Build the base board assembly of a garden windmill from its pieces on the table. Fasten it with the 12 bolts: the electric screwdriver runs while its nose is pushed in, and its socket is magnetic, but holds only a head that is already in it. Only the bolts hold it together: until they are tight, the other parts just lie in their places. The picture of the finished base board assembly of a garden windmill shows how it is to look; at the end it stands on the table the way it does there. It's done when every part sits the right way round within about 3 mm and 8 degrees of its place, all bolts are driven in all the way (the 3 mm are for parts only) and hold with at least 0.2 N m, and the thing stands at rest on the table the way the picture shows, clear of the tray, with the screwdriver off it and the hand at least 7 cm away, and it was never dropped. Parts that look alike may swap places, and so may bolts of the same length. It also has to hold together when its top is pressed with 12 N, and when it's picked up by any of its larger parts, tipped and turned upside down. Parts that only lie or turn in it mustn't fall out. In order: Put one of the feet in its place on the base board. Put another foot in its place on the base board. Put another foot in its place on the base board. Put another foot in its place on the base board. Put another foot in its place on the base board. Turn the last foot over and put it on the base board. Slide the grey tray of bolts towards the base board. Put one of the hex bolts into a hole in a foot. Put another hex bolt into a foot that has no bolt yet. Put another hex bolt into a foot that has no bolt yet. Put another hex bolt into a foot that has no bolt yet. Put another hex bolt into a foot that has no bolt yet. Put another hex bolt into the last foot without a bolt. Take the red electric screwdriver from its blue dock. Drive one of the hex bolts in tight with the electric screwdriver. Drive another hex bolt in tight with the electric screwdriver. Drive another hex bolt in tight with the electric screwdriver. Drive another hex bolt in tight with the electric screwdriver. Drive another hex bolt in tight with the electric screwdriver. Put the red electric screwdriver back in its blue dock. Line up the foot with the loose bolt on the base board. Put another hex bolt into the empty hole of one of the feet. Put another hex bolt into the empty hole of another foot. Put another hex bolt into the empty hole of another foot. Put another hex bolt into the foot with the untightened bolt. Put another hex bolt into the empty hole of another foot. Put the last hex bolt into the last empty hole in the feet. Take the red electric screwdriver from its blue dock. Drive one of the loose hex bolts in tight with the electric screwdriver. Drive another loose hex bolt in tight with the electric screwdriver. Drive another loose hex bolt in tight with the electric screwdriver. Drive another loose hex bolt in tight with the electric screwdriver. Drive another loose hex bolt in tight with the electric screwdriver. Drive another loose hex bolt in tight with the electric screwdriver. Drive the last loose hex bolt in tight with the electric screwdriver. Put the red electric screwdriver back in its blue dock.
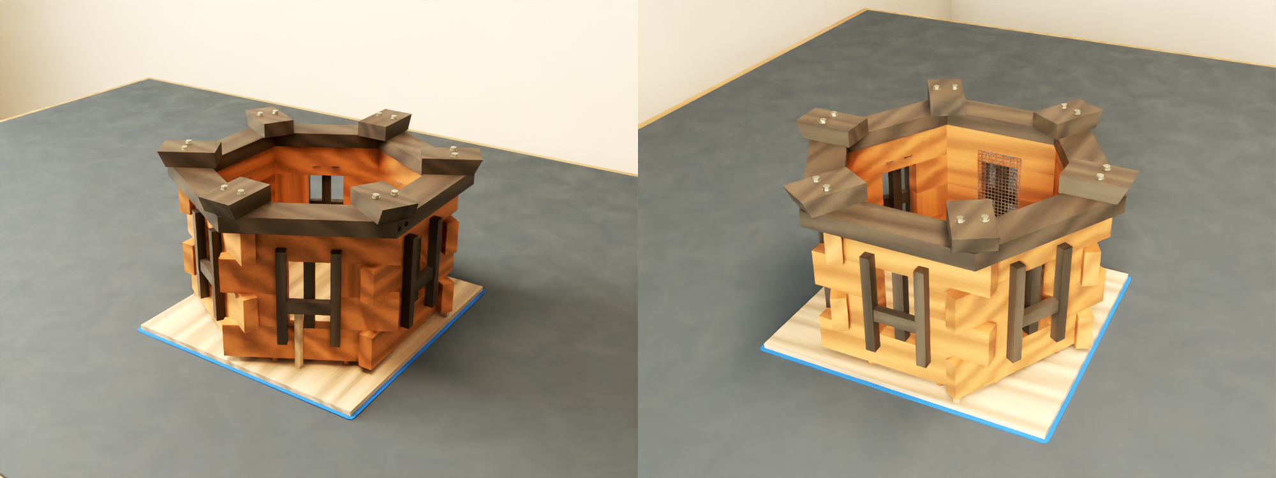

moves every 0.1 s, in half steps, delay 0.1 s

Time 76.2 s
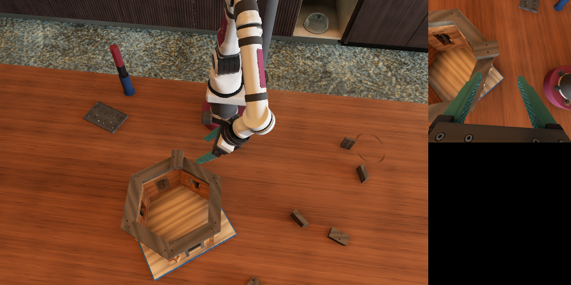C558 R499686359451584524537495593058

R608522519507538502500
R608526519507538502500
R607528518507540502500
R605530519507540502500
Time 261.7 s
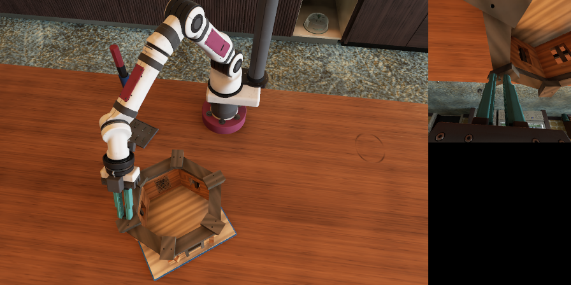C558 R443686307496586449599496485012

R487468530522502494500
R477476552530504492500
R469490573535506491500
R465504584537506491500
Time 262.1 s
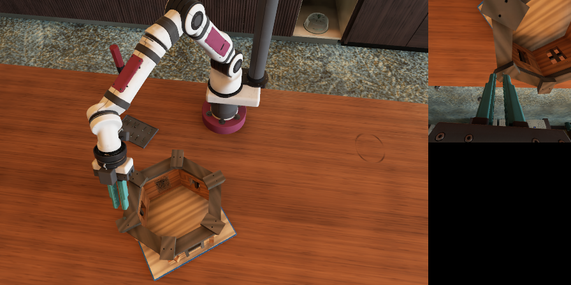C558 R441681313498592460598494482012

R466514589537504491500
R466522591537504491500
R468528593537504491500
R469534592539504490500
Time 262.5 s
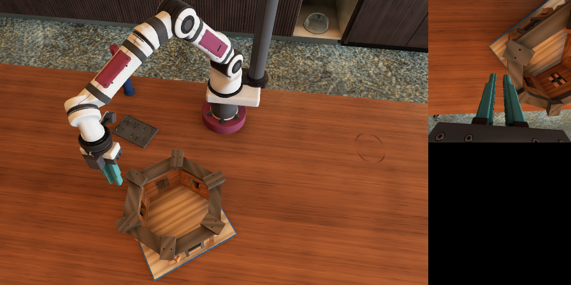C558 R434684331504599484597493477012

R472538589539504490500
R475542586537504491500
R478546587537504491500
R479548585537504491500
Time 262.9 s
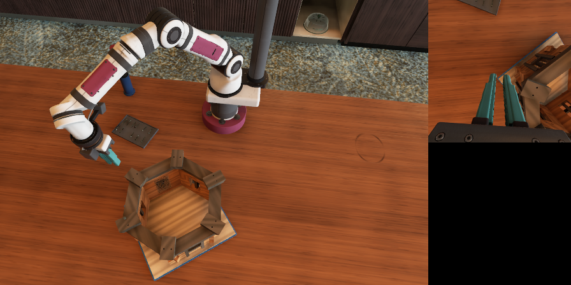C558 R428692350511599510596492473012

R480550582539504490500
R483552580537504491500
R484556578537504491500
R486556577537504491500
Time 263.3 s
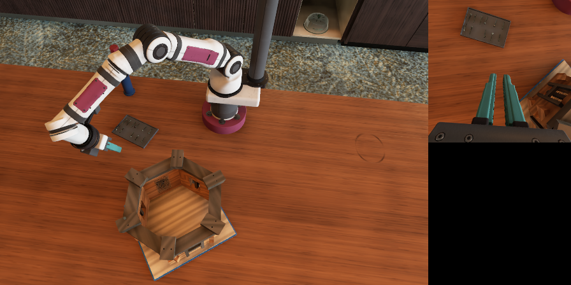C558 R423704369519591537594493467012

R487558576537504491500
R493560573537504491500
R496562571537502491500
R496558562535502491500
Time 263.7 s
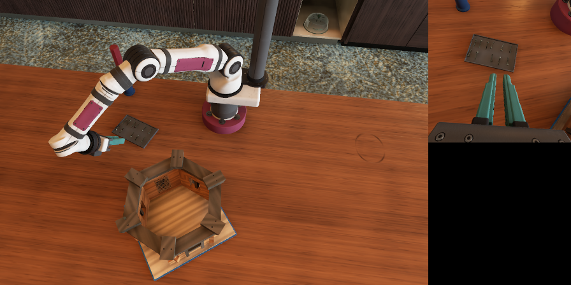C558 R421716385527577558592496462012

R498552552530502492500
R500542540524502494500
R501530528519502497500
R500518516511500498500
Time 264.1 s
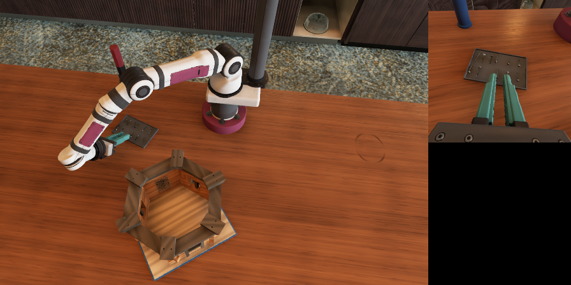C558 R421726395532563571592498460012

hold
hold
R500500500500500500500
hold
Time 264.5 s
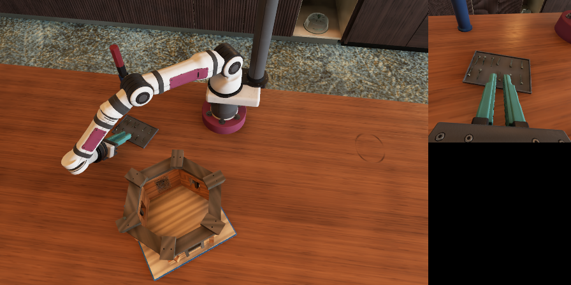C558 R421728397533559574591499460012

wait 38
R501500501
R504504507
R505510514500498500500
R507516517
R508516515
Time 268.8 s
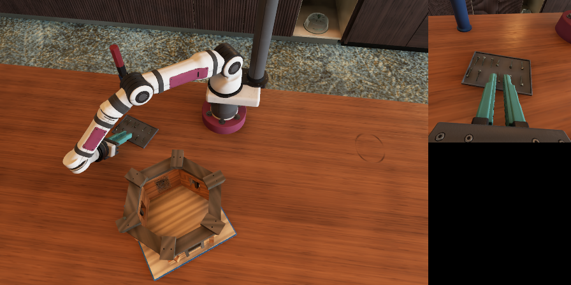C558 R422730399532559574592499460012

R505516509
R502516506
R500516503
R501514501
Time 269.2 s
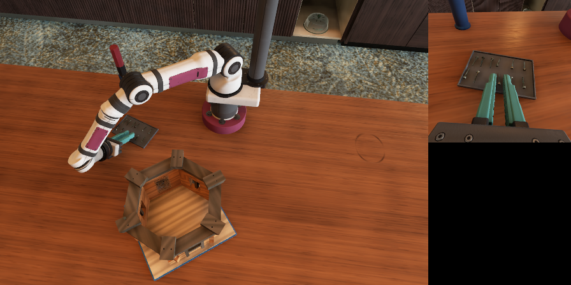C558 R423733401532559574592499460012

R500510500
R500506500
hold
R500504500
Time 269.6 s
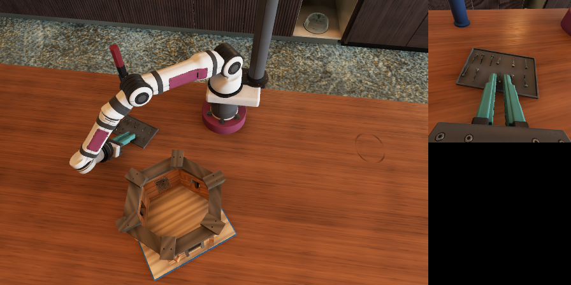C558 R423735401532559574592499460012

R500504500500498500488
hold
hold
hold
hold
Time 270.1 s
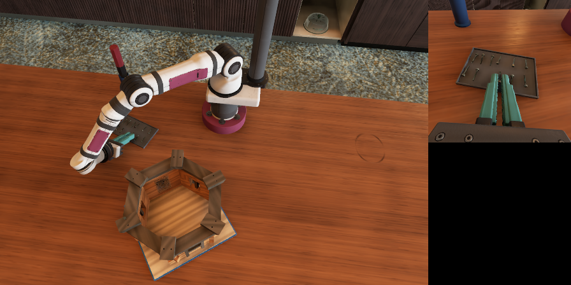C558 R423735401532558575592500461006

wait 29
R500496500497500500500
R501482499494500502500
R502464490487498503500
R507454478477496504500
R513448467468494507500
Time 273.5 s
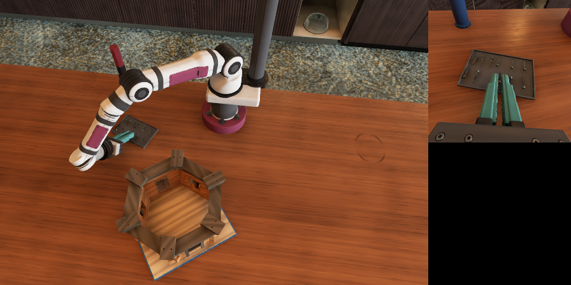C558 R423730399530564571593499463006

R517444458464494508500
R518442454464494508500
R518442452464494508500
R518442452463494509500
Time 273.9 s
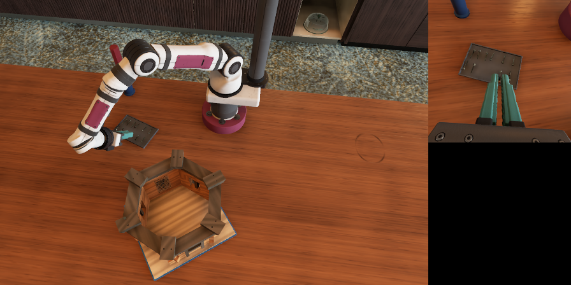C558 R426718390521582554595496468006

R520444450461494508500
R520444450463494506500
R519444449463494506500
R517446447463492506500
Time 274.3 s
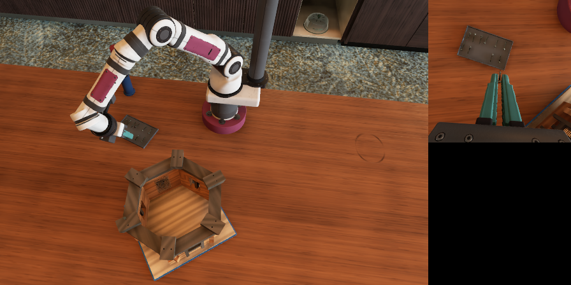C558 R430707381514593534596495473006

R519446446461492508500
R520446445461494508500
R522444443461494508500
R522446440461492508500
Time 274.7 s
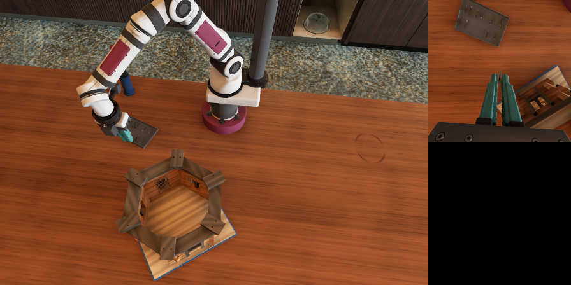C558 R434695369507599508598495480006

R525448438463492509500
R528452432463492509500
R531460430463492506500
R528472429463492506500
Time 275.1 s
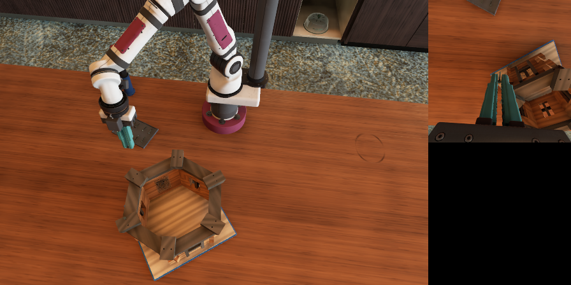C558 R439684356500598482599498486006

R528484432463492506500
R523498442466492506500
R517508458473494505500
R508514476481496503500
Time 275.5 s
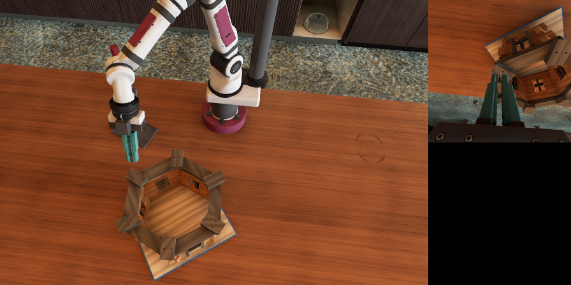C558 R445680343497591458600500492006

R502516490489498502500
R500516497
R500512500
R501508499
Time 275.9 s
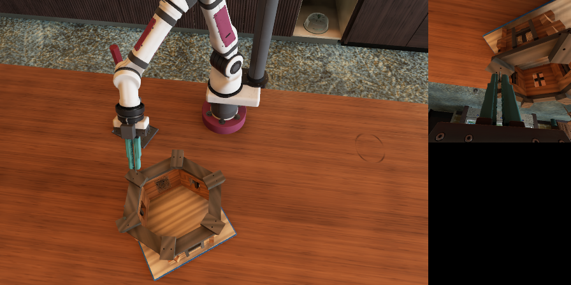C558 R446683340496586450600501494006

hold
R500500500
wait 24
R500502500
R500504500
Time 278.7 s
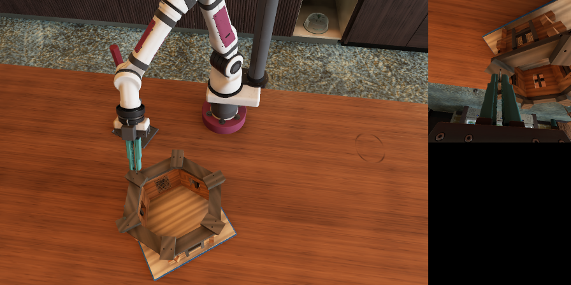C558 R446683340496586450600501494006

R500504500
hold
R500502500
R500504500
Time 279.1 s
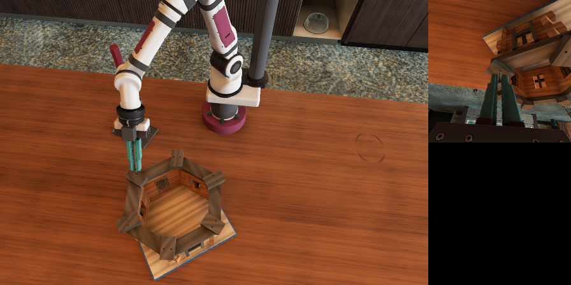C558 R446684340496586450600501494006

hold
R500502500
R500502500
R500504500
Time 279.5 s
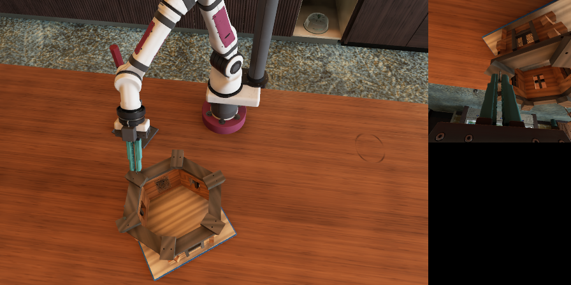C558 R446685340496586450600501494006

R500504500
hold
hold
hold
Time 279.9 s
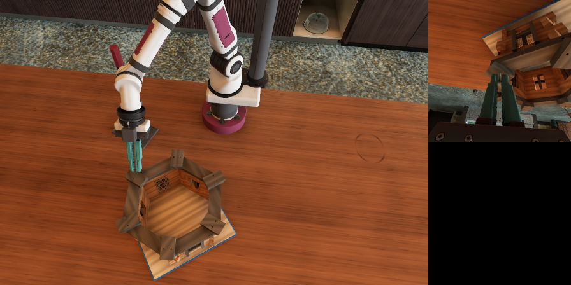C558 R446685340496586450600501494006

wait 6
R500502500
R500506500
R500510500
R500510500
R500508500
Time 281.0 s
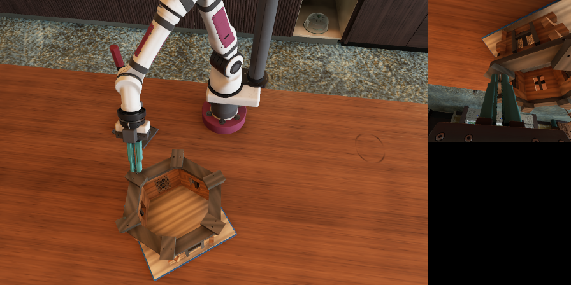C558 R446687340496586450600501494006

R500506500500500500514
R500504500500500500506
hold
hold
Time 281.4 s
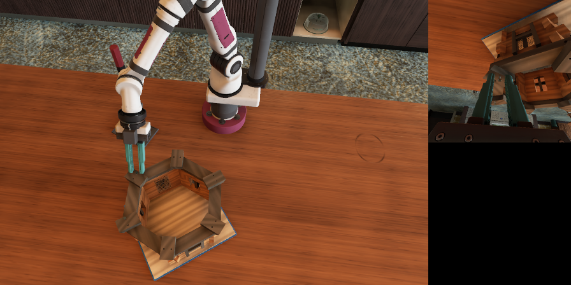C558 R446688340496586450600501494020

hold
hold
hold
hold
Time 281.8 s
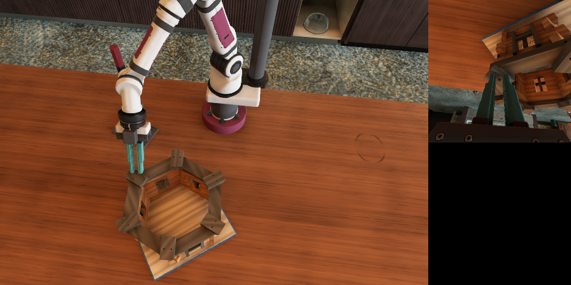C558 R446688340496586450600501494012

hold
hold
hold
hold
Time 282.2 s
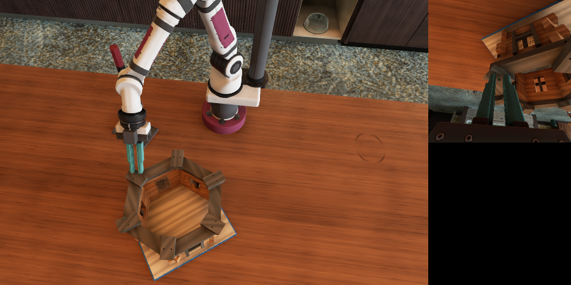C558 R446688340496586450600501494012

hold
hold
hold
hold
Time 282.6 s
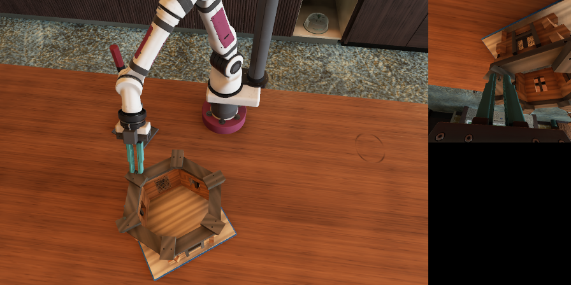C558 R446688340496586450600501494012

hold
hold
hold
hold
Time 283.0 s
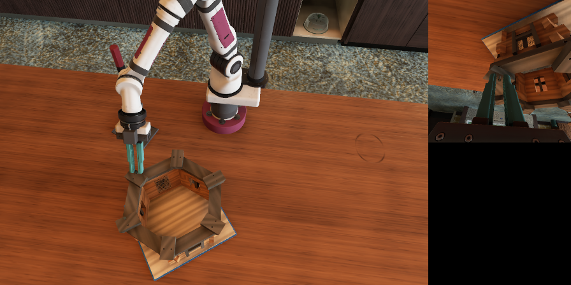C558 R446688340496586450600501494012

hold
hold
hold
hold
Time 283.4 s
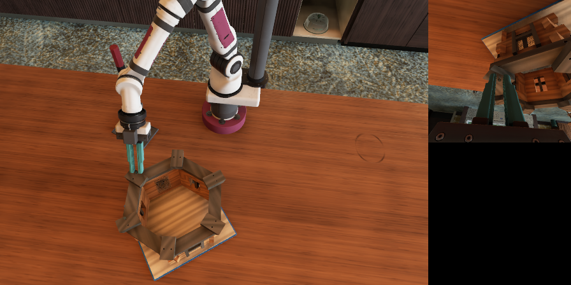C558 R446688340496586450600501494012

hold
hold
hold
hold
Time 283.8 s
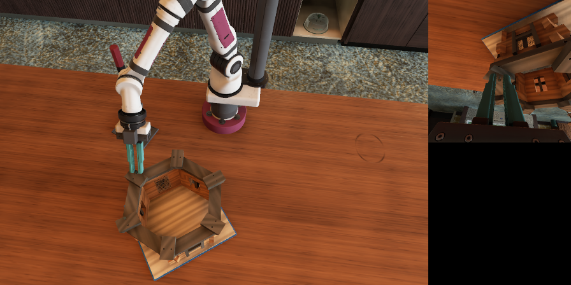C558 R446688340496586450600501494012

hold
hold
hold
hold
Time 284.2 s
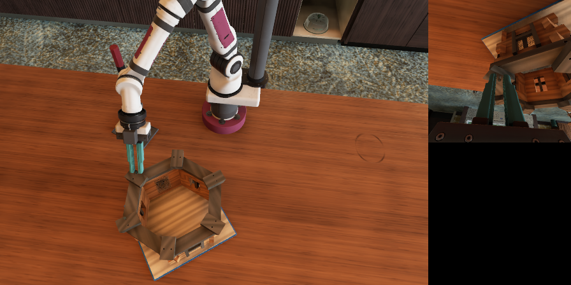C558 R446688340496586450600501494012

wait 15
R500498500
R500488500
R500474503503500500500
R497470511513502497500
R492474524523504493500
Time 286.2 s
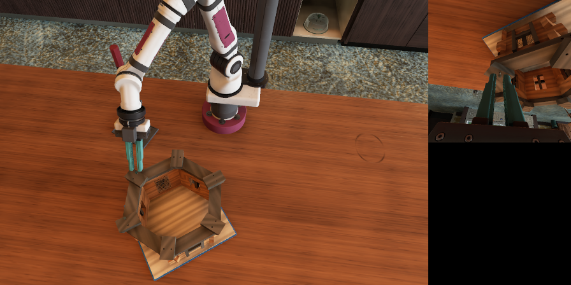C558 R446684340496587451600501494012

R483486542530506492500
R477500555536508492500
R475516559537508491500
R477530558537508491500
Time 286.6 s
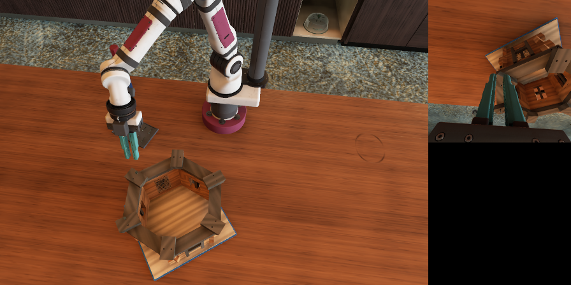C558 R443683349499596472599497489012

R480540555537508491500
R481546551537508491500
R483548547536506492500
R486550545536506492500
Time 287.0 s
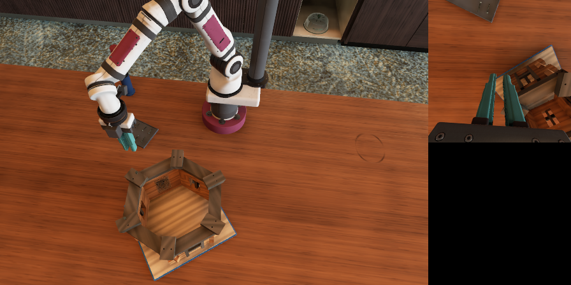C558 R438693362506600500598494482012

R488550540536508492500
R489550539537508491500
R489548539537506491500
R492548539536506492500
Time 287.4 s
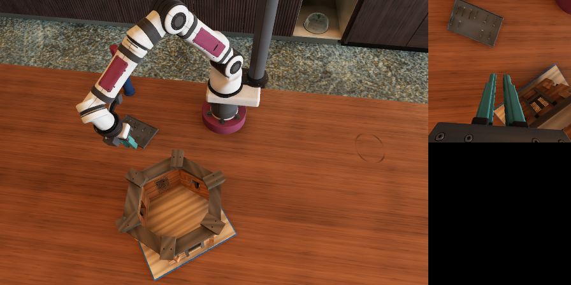C558 R435704370514596525596493475012

R492546539536508492500
R491546538536508492500
R491546538536506492500
R489546539536506492500
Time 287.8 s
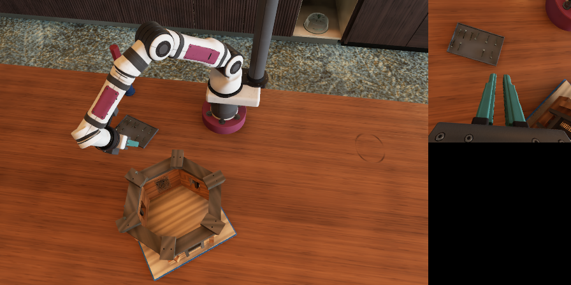C558 R433714379522585548594494468012

R492544539536506492500
R493544538536506492500
R496540535532506493500
R499534533529506493500
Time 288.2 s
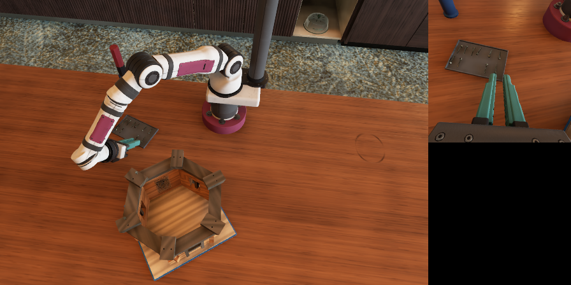C558 R432723387529569566592497462012

R501526526523504496500
R502520517517502498500
R501512510509500498500
hold
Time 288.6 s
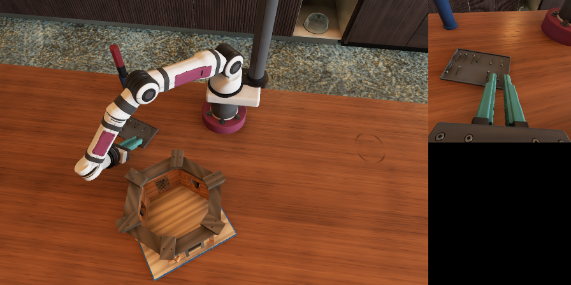C558 R432728391533559574591499460012

R500500500500500500500
hold
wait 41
R502506509
R506512516500502500500
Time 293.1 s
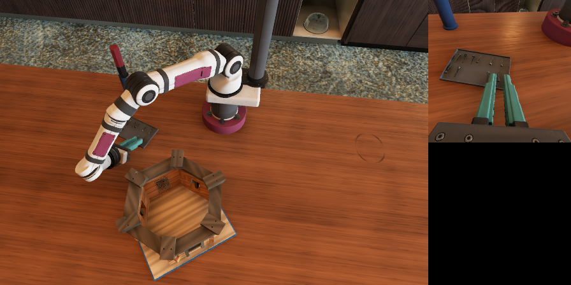C558 R432728391533559574591499460012

R507516517
R505518514500502500500
R504518510
R502516506
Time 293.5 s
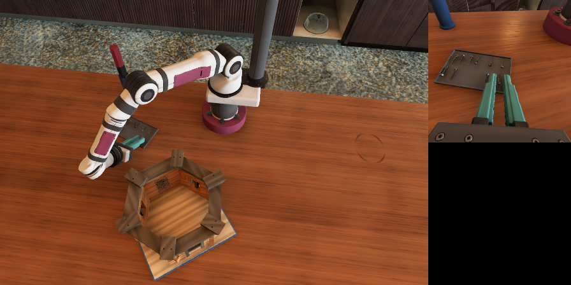C558 R434731395534559573591499458012

R501514504
R501512501
R500510500
R499508499
